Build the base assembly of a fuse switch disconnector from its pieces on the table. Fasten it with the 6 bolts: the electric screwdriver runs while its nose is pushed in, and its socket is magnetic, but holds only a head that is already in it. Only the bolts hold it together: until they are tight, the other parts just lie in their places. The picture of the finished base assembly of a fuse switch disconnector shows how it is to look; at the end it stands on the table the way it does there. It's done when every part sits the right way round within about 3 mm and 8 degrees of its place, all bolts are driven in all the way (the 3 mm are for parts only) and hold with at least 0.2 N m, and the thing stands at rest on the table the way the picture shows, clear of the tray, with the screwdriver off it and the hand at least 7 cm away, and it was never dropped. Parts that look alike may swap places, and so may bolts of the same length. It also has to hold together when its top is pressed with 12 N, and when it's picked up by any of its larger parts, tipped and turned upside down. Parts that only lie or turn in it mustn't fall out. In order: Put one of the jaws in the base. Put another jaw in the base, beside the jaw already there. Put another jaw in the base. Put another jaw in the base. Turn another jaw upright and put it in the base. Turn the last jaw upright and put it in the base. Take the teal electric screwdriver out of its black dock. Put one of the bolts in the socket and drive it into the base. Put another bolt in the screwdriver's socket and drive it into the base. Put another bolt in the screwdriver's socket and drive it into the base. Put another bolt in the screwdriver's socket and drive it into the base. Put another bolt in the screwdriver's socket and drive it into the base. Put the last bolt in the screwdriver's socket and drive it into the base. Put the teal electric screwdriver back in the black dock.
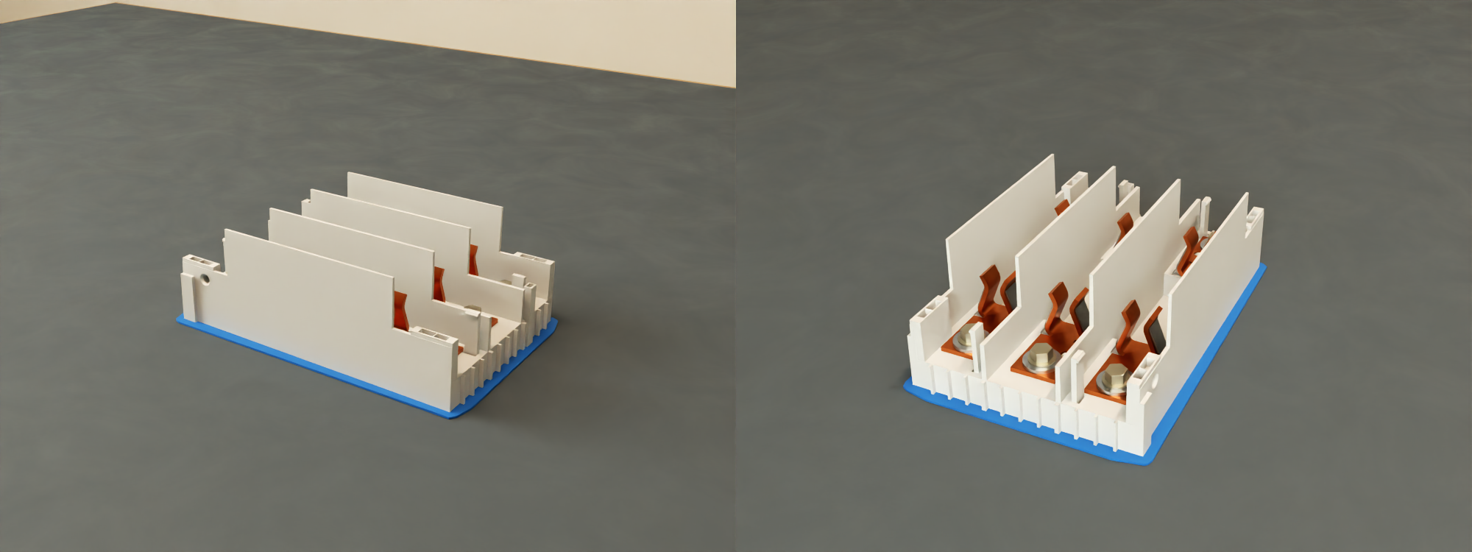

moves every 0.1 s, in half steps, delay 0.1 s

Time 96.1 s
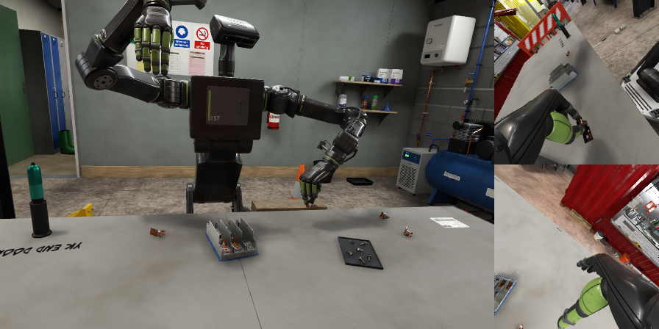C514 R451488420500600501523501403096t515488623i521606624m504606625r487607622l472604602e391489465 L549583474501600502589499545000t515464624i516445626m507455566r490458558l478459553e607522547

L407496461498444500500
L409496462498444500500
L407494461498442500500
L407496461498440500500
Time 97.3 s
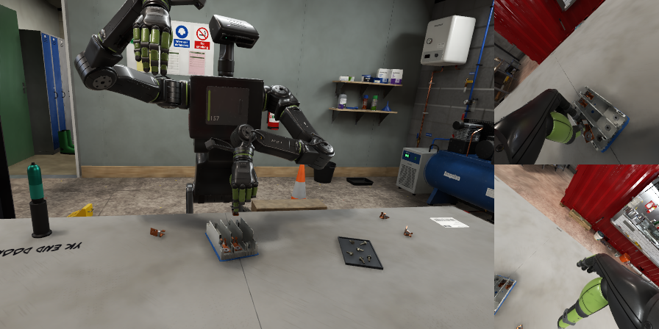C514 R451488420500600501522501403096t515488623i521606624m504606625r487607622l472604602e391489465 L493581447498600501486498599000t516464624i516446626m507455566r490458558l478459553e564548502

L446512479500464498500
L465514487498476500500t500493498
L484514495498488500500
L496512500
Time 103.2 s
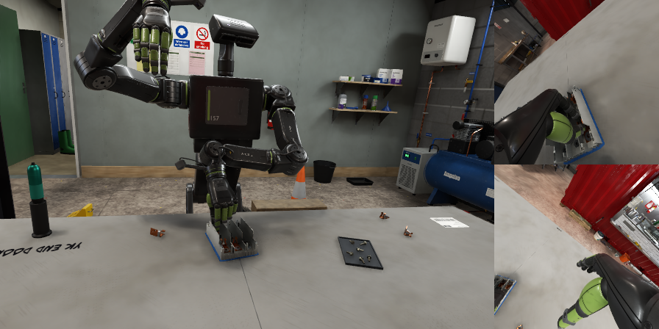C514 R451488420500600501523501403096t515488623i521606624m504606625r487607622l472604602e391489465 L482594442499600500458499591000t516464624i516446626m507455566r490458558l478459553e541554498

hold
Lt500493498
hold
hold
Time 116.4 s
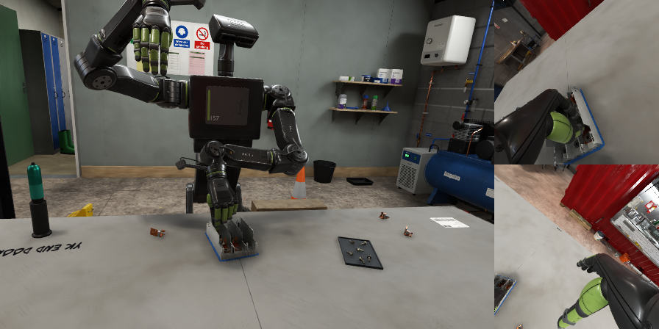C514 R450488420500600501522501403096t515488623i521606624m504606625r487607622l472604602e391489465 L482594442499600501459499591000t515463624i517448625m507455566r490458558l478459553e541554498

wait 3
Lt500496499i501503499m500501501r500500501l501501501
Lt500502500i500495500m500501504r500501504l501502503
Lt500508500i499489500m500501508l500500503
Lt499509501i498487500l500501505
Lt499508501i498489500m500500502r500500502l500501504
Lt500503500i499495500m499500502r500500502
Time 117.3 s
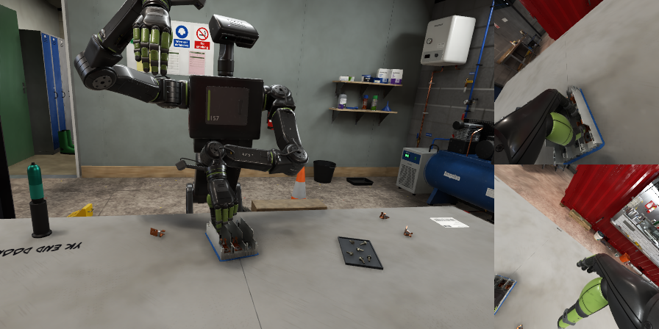C514 R451488420500600501523501403096t515488623i521606624m504606625r487607622l472604602e391489465 L482595442499600501459499591006t515469624i516439625m507457573r490459562l479460556e541554498

L502496502t500501500i500499500r500500502
Lr500500502
L502492502
L500486502r500500502
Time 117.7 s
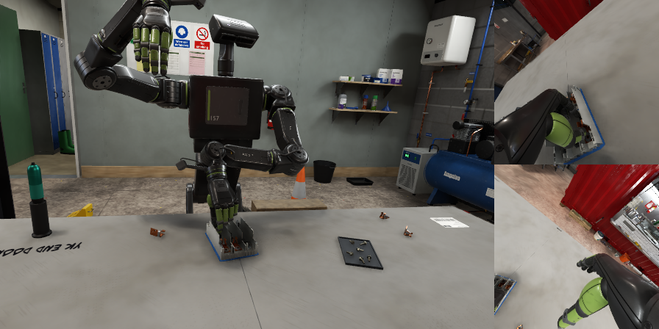C514 R451488420500600501523501403096t515488623i521606624m504606625r487607622l472604602e391489465 L482595442499600501459499591012t515472624i515434625m506457575r490459565l479461559e541554498

L502472502r500501501
L502458504
L502456502
L500462502
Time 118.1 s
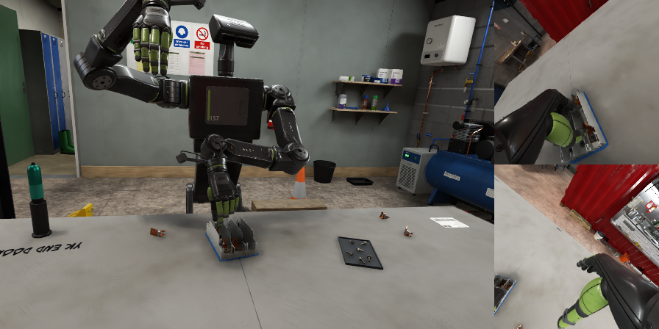C514 R451488420500600501523501403096t515488623i521606624m504606625r487607622l472604602e391489465 L482587442499600501459499591012t515472625i515434625m506457575r490460566l479461559e541552496

L500476502
hold
hold
hold
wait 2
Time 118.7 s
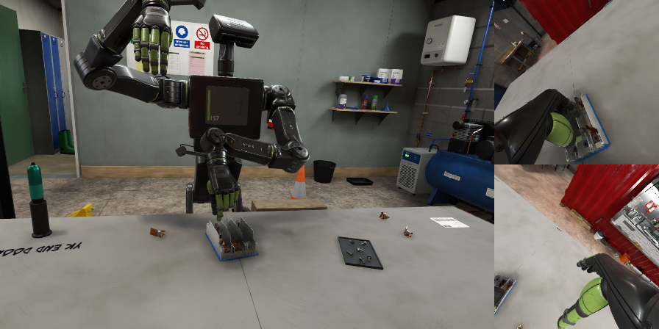C514 R451488420500600501523501403096t515488623i521606624m504606625r487607622l472604602e391489465 L482585442499600501459499591012t515472625i515434625m506457575r490460566l479461559e541551496

L502498502
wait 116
L506494503500502500500
L512488503500504500500
L527484511500506500500
L544486520500512500500
L566492528500516500500e578496521
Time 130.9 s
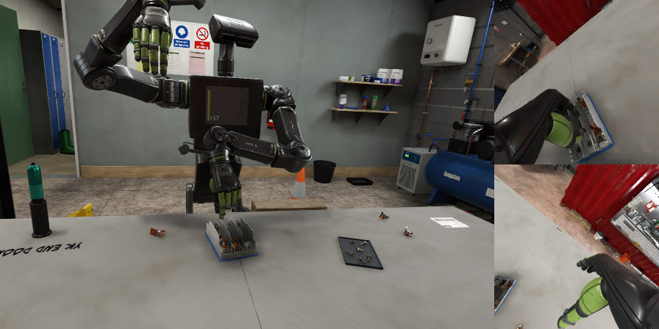C514 R450488420500600501523501403096t515488623i521606624m504606625r487607622l472604602e391489465 L485583443499600501461499592012t515472625i515434625m506457575r490460566l479461559e544551496

L581496534500520502500
L589500534500524502500
L591504534500524500500
L591504534500524500500e603480564
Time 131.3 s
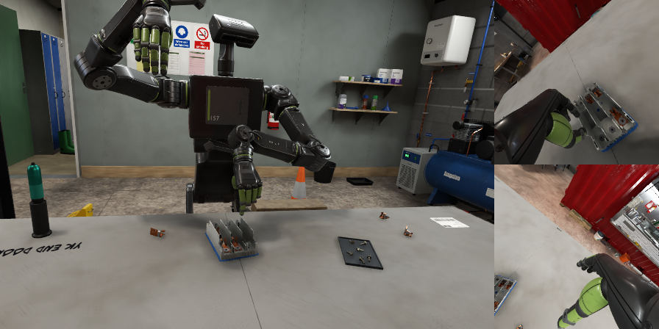C514 R451488420500600501523501403096t515488623i521606624m504606625r487607622l472604602e391489465 L501582449498600501475499597012t515472625i515434625m506457575r490460566l479461559e564550504

L593504537502524500500
L593502537500524500500
L593500535500524500500
L591500534500524500500
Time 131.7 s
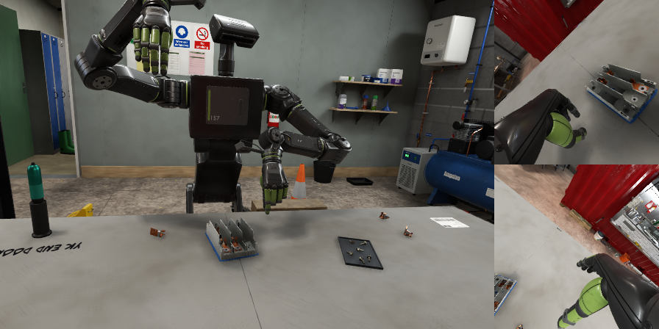C514 R451488420500600501523501403096t515488623i521606624m504606625r487607622l472604602e391489465 L523583458499600501496499600012t515472625i515434625m506457575r490460566l479461559e590543525

L591502534500524500500
L591504534500524500500
L593500535500524500500
L593500537500524500500
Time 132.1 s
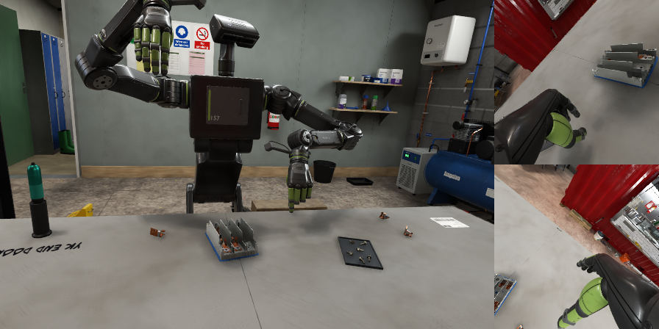C514 R451488420500600501523501403096t515488623i521606624m504606625r487607622l472604602e391489465 L541584464499600501512499599012t515472625i515434625m506457575r490460566l479461559e601534540

L591500538500524502500
L589502536500524502500
L591504534500524500500
L593506535500524500500
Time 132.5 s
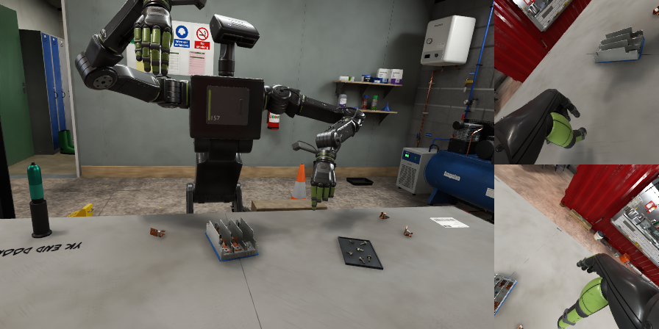C514 R451488420500600501523501403096t515488623i521606624m504606625r487607622l472604602e391489465 L561584472499600501529499596012t515472625i515434625m506457575r490460566l479461559e608520559

L593506537500524500500
L591504536500524500500
L591502536500524500500
L591500534500526500500
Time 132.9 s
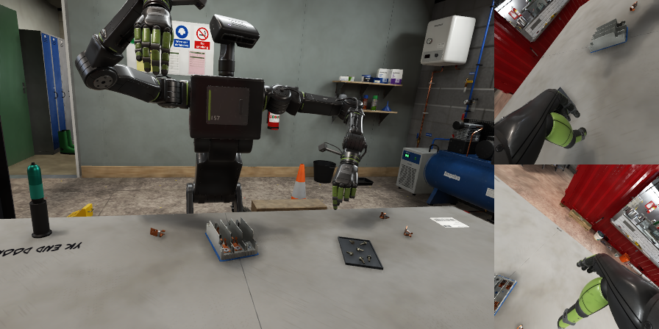C514 R451488420500600501523501403096t515488623i521606624m504606625r487607622l472604602e391489465 L581586480499600501545499589012t515472625i515434625m506457575r490460566l479461559e609511569

L589500534500526500500
L587500536500526500500
L587502536500526500500
L589502534500526500500
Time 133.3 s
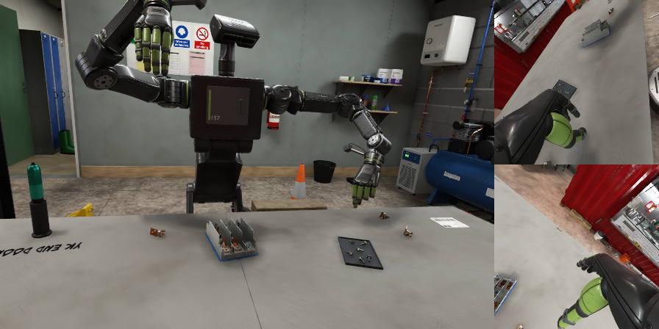C514 R451488420500600501523501403096t515488623i521606624m504606625r487607622l472604602e391489465 L604586488499600501563500578012t515472625i515434625m506457575r490460566l479461559e608508572

L591504534500524500500
L585504532500522498500
L576504529500522498500
L558502523500518498500
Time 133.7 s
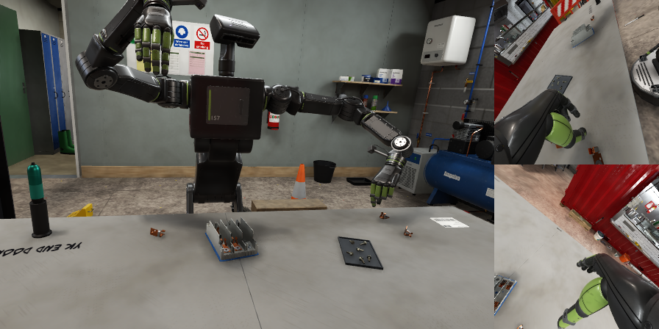C514 R451488420500600501523501403096t515488623i521606624m504606625r487607622l472604602e391489465 L621588495499600501574500567012t515472625i515434625m506457575r490460566l479461559e609511569

L539498518500512498500
L519498512
L506498505
L500498502
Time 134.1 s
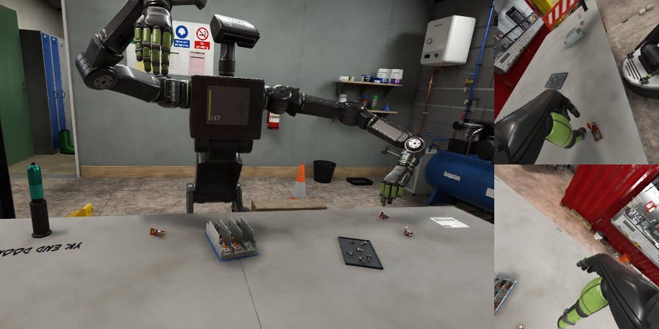C514 R451488420500600501523501403096t515488623i521606624m504606625r487607622l472604602e391489465 L631588499500600501580500560012t515472625i515434625m506457575r490460566l479461559e609515564

L498496502500500500500
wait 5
L498498500
hold
hold
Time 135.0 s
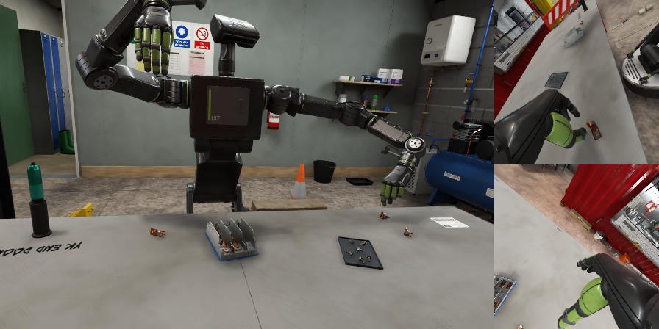C514 R451488420500600501523501403096t515488623i521606624m504606625r487607622l472604602e391489465 L631588498500600501580500560012t515472625i515434625m506457575r490460566l479461559e609515564

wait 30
L496504502
L496514504500502500500e501500492
L494526503
L494532501500502498500
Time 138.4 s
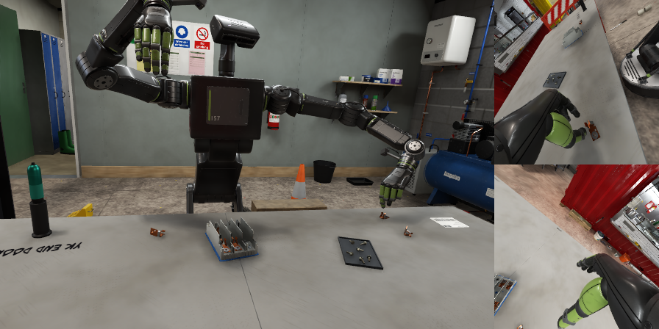C514 R451488420500600501523501403096t515488623i521606624m504606625r487607622l472604602e391490465 L631591499500600501581500559012t515472625i515434625m506457575r490460566l479461559e609516564

L492534503
L494528503
L496520504498502500500
L498512502
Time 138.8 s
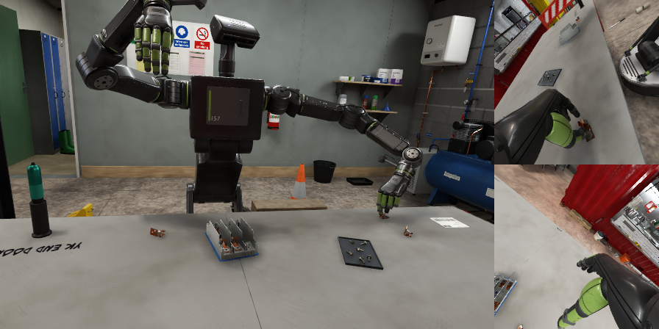C514 R451488420500600501523501403096t515488623i521606624m504606625r487607622l472604602e391490465 L630599499500600501581499558012t515472625i515434625m506457575r490460566l479461559e608519561

L498504500
hold
hold
Lt500494500i500505500
hold
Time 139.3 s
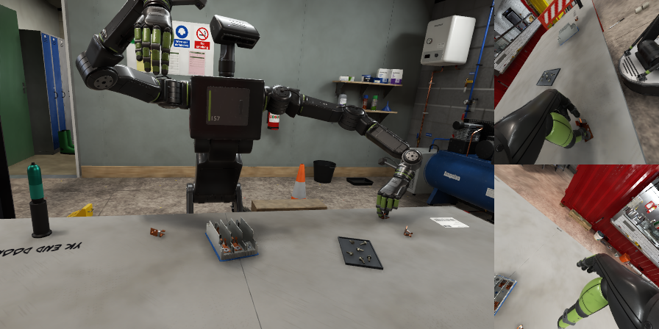C514 R451488420500600501523501403096t515488623i521606624m504606625r487607622l472604602e391490465 L630599499500600500582500558012t515472625i515434625m506457575r490460566l479461559e608519561

Li500505500
Lt500495500i500505500
Lt500495500i500505500
Lt500495500i501505500
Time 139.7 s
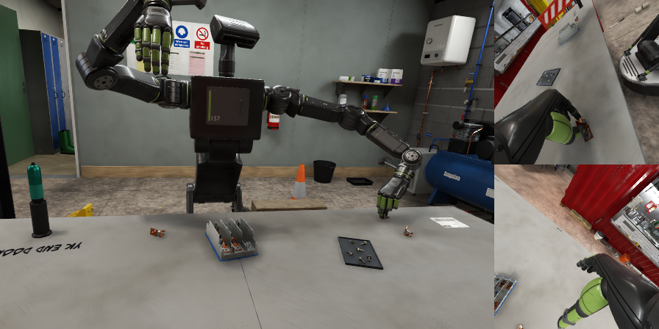C514 R451488420500600501523501403096t515488623i521606624m504606625r487607622l472604602e391490465 L630599499500600500582500558001t515465625i516441626m506457575r490460566l479461559e608519561

Lt500499500i501504500
Lt500496498i501505498m500500499r500500499
Lt501493497i501507497m501500497r500500497l500500498
Ll501500497
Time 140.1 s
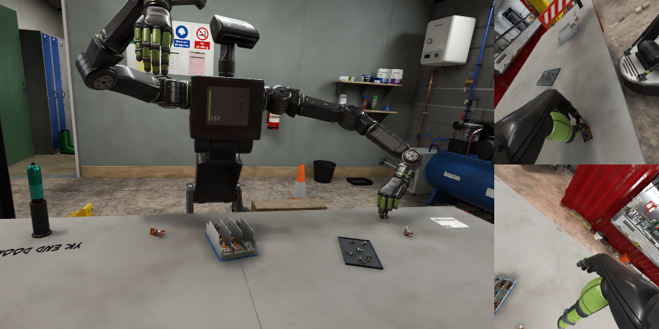C514 R451488420500600501522501403096t515488623i521606624m504606625r487607622l472604602e391490465 L630599499500600500582500558000t515464625i516444626m506457574r490460566l479461559e608519561

Lt501491498i501507498m500500497r500500497
Lm500500497r500500497l501499497
Lt501492498m500500497r500500497
Lm500500497l500500498
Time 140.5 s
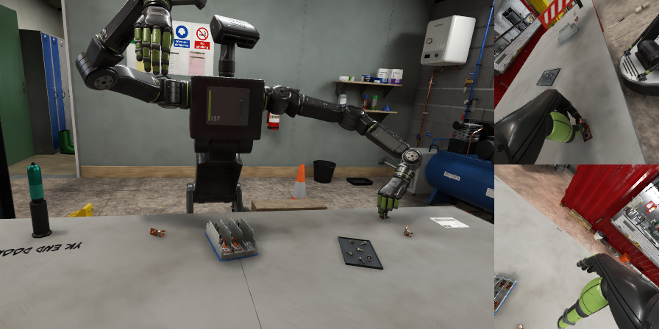C514 R451488420500600501523501403096t515488623i521606624m504606625r487607622l472604602e391490465 L630599499500600500582500558000t515463625i516443626m506456570r490460562l479460556e608519561

Lm500500497r500499498l500499498
Lm500500497
hold
Lm500499498r499499499
hold
L498496502r500499499
L498492502r500499499
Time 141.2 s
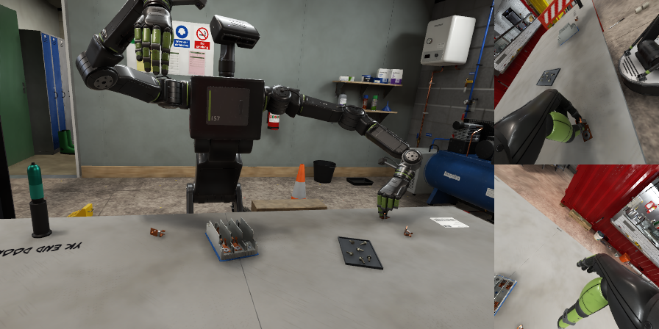C514 R451488420500600501523501403096t515488623i521606624m504606625r487607622l472604602e391490465 L630599499500600500582500558000t515463624i516443626m507455565r490459559l479459553e608519561

L498482502
L500466500
L498452500
L490442497500498500500
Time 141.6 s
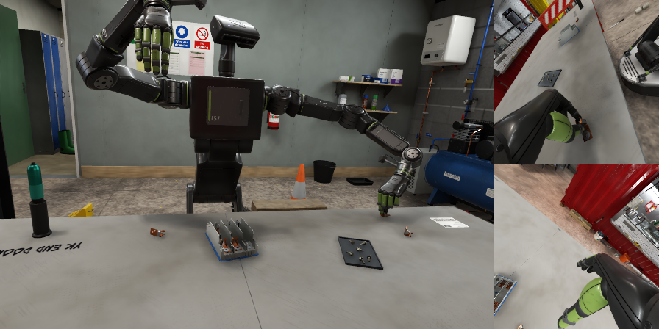C514 R451488420500600501523501403096t515488623i521606624m504606625r487607622l472604602e391490465 L630596499500600500582500558000t515463624i516443626m507455565r490458558l479459553e608518562

L478442496500494500500
L459452488500488500500
L439466482500484500500
L422482475500480500500
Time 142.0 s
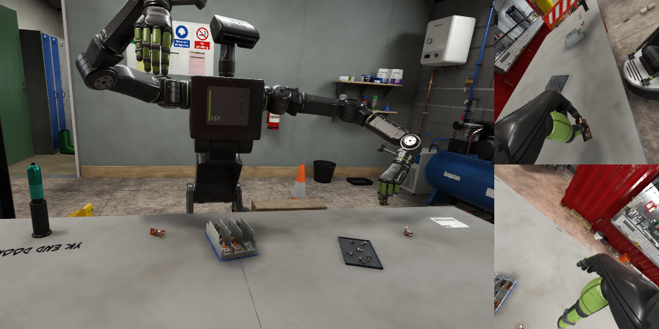C514 R451488420500600501523501403096t515488623i521606624m504606625r487607622l472604602e391490465 L625585497500600501579499562000t515463624i516443626m507455565r490458558l479459553e609511568

L413492468500476500500
L409494466500476500500
L409494468500476502500
L409496468498474502500
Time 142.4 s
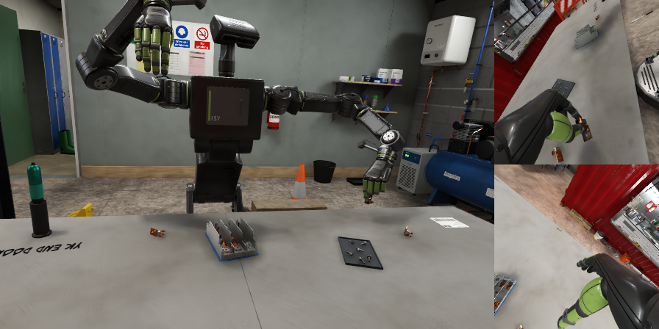C514 R451488420500600501523501403096t515488623i521606624m504606625r487607622l472604602e391490465 L608583490501600501568499574000t515463624i516443626m507455565r490458558l479459553e608507573

L411498468498474500500
L405498467500474500500
L403496467500474500500
L401496467500474500500
